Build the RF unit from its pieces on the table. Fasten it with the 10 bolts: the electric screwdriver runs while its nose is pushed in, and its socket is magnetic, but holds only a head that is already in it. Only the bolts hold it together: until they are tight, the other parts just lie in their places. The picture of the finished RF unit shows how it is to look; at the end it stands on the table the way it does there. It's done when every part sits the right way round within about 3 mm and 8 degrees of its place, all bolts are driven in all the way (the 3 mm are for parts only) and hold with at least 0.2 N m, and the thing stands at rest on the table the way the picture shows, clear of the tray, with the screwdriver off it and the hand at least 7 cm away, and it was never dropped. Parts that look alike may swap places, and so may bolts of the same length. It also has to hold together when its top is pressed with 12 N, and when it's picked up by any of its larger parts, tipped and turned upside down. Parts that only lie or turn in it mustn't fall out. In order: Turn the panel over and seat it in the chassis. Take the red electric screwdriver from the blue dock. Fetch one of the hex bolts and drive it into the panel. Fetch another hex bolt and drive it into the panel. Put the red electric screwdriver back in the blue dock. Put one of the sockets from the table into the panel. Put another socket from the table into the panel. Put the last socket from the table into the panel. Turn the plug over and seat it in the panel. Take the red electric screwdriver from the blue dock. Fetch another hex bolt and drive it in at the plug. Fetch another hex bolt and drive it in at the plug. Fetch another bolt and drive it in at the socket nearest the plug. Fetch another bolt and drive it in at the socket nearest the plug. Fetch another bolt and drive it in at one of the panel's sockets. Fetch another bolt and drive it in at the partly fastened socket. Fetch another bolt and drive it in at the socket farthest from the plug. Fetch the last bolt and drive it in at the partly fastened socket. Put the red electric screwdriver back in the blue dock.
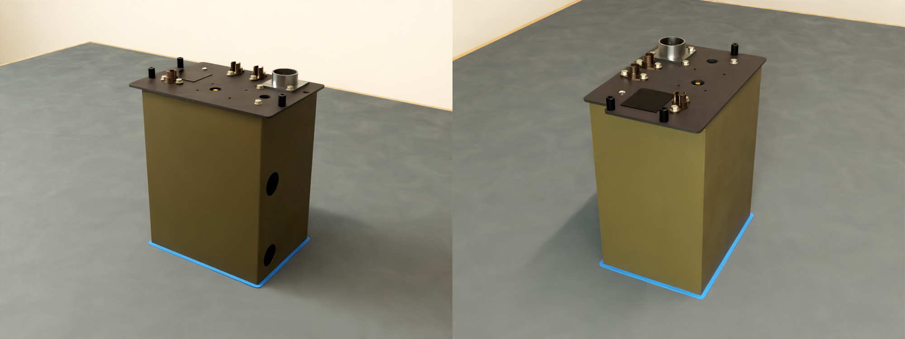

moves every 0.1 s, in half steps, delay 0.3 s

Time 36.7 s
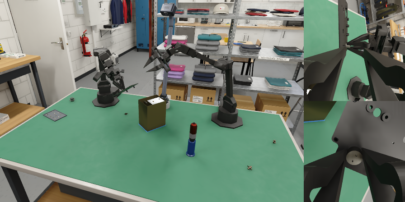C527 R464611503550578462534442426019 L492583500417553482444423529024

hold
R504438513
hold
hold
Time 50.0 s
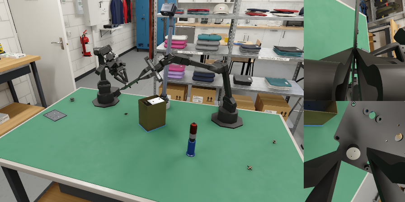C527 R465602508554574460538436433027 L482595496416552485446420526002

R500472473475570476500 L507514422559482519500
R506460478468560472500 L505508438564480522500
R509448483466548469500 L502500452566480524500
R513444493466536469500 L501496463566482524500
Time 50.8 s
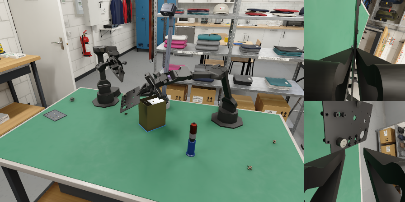C527 R461596500530558424477427436024 L482609478413549502452416476002

L504470477536490518500
R500468511492500494500 L505468482529492517500
L505468485522492515500
hold
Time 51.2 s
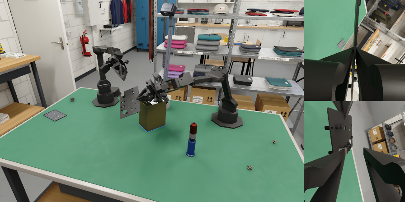C527 R464593500528548417466424445024 L481612474409541509461423449002

hold
hold
L504464499
hold
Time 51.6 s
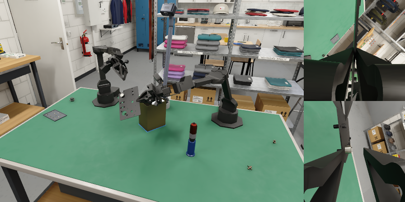C527 R464593500528547416465424445024 L482613472407535511466429438002

hold
hold
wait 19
R503474509
R513494499494498497500
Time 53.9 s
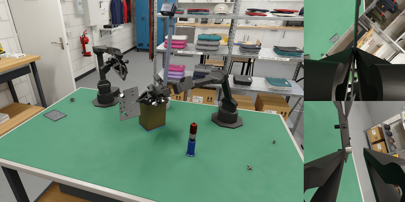C527 R464593500528547416465424445024 L482613471407535511466430437002

R523514492
R533528486496496498500
R539534480496494498500
R536520472493496498500
R528506466492498497500
R521500464492498497500
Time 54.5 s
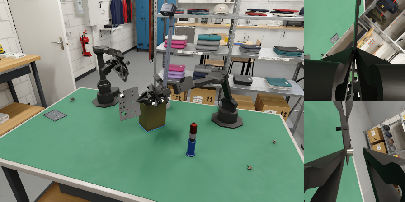C527 R466596499529546416465424446024 L482613471407535511466430437002

R517492465
R512490469
R507486475
hold
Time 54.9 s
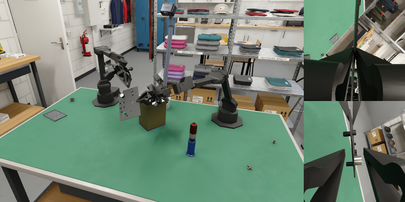C527 R470602494530546416466423446024 L482613471407535511466430437002

R499476490
hold
hold
hold
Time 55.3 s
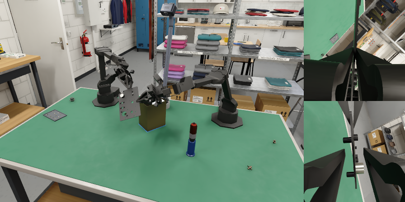C527 R472604490530545416466423446024 L482613471407535511466430437002

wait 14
R499474496494500497476
hold
hold
R497474497
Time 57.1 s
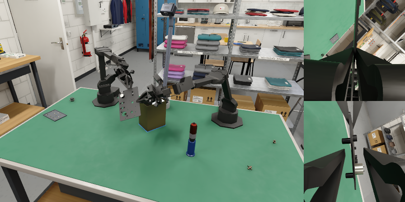C527 R472604490531545416466423446024 L482613471407535511466430437002

hold
hold
hold
hold
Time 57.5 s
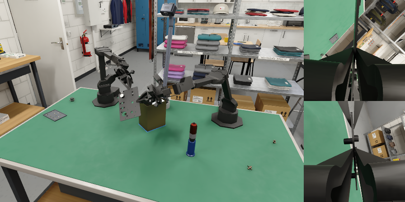C527 R473604490531545416466423446002 L482613471407535510467430436002

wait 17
L504460502498500507522
R496466498492500497500
R496460501490500495500 L506460503
hold
R497456503
hold
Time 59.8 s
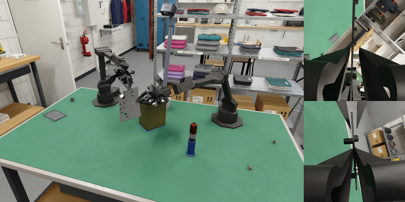C527 R473605490531546416466423446002 L482613471407535511467431436016

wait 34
L521452499495500507500
L543442499
L571434505496502504500
R497458503 L593422518500502500500
R487464498497504491500 L594428552506508486500
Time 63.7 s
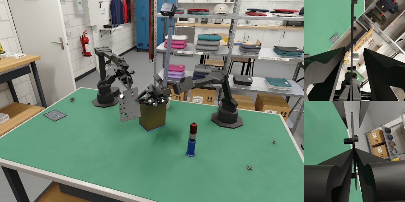C527 R473605490530545416466423446002 L482613471407535511466431436024

R475472491506512486500 L583444595511516471540
R457482486521520481500 L567460628516522458540
R441486481531526474500 L555470648515524451540
R433488483539530469500 L547480656515524448500
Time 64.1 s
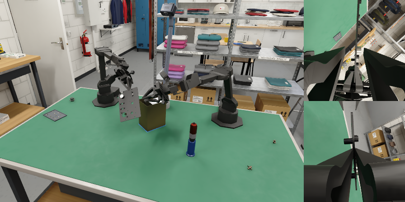C527 R472605490530546416466423446002 L492609473409538513463433435024

R432490489545532463500 L542484652510522447500
R442488496548530461500 L539494644508518444500
R453486505550526457500 L535508637505512438500
R464480511548522452500 L533516633498504433500
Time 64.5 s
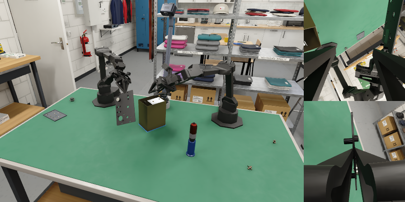C527 R465609488526558423453438438002 L501611492425559529440456433053

R473472515547520448500 L532526623491496429500
R480464516544520445500 L532528599481488433500
R484458518543518444500 L530522573472480441500
R489450518540516441500 L525512545468474454500
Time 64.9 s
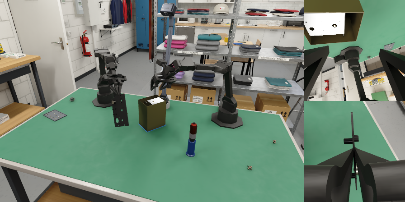C527 R457613489528575440433470432002 L507615513453580538425486436066

R494446520539516439500 L520504525466474466500
R497440517541514438500 L514494512471476478500
R499436517539512436500 L510488507476480486500
R501436516539510436500 L506484503483486494500
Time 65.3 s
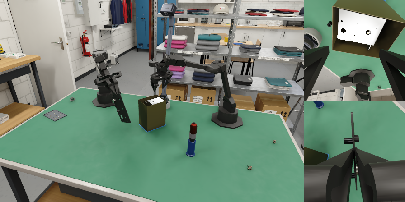C527 R454613492544579458423510437002 L512622527483595525430507429066

R502438514539508436500
R505448514541506438500
R508458514545502439500
R515472516545494439500
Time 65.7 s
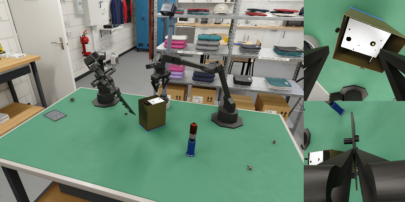C527 R453609494565571473427548451002 L514624529494599511440505420066

R525490518546486441500
R539512524542476445500
R555534530539466450500
R562546538530460459500
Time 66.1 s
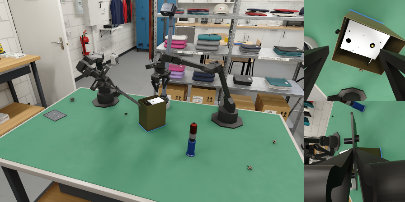C527 R454607496584553488446579470002 L514624529495599509441504420066

R568550544521458464500
R563544545515462469500
R551536540511468474500
R538526533508474479500
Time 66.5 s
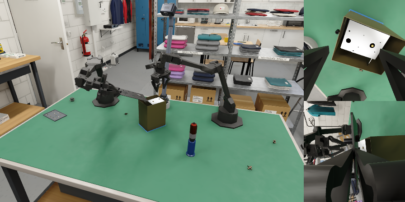C527 R459614499594531511471594485002 L514624529495599509441504420066

R529516525505480482500
R519504518503488486500
R514490512
hold
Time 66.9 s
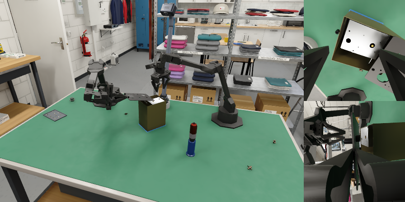C527 R468625505593518531485598489002 L514624529495599509441504420066

hold
R504476504496498493500
hold
hold
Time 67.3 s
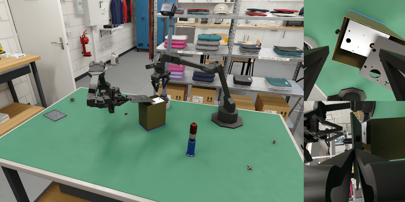C527 R470628507592514536488599492002 L514624529495599509441504420066

R506474503
hold
hold
hold
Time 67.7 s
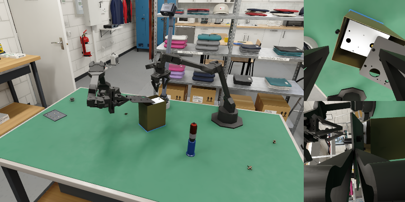C527 R469629507592514536489599492002 L514624529495599509441504420066

hold
hold
hold
hold
hold
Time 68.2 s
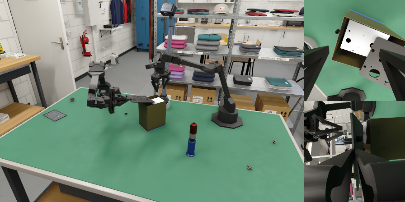C527 R470629507592513536489599492002 L514624529495599509441504420066

hold
hold
hold
hold
hold
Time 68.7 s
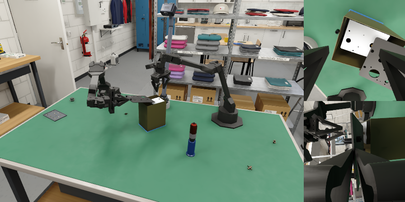C527 R470629507592513536489599492002 L514624529495599509441504420066

hold
hold
R515462510495500491500
R530450521493500487500
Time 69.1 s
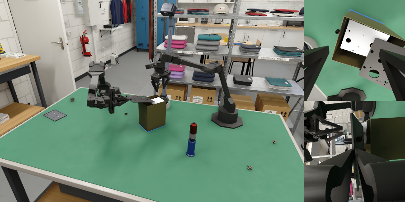C527 R470629507592513536489599492002 L514624529495599509441504420066

R548446532494502481500
R562442541494502479500
R569440545495504477500
R568446546497504479500
R559452543498504480500
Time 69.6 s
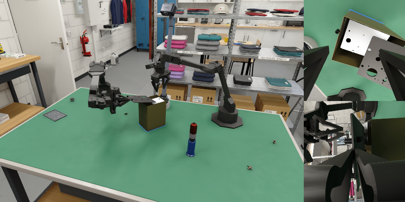C527 R472629508593511536491599493002 L514624529495599509441504420066

R548458540
R537464531
R527466524493502490500
R518464516
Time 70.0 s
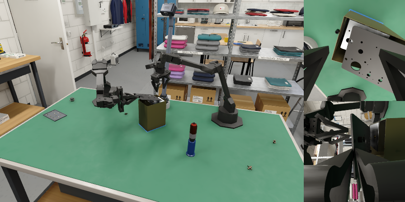C527 R482628514594502534499600496003 L514624529495599509441504420066

R516462518
hold
hold
hold
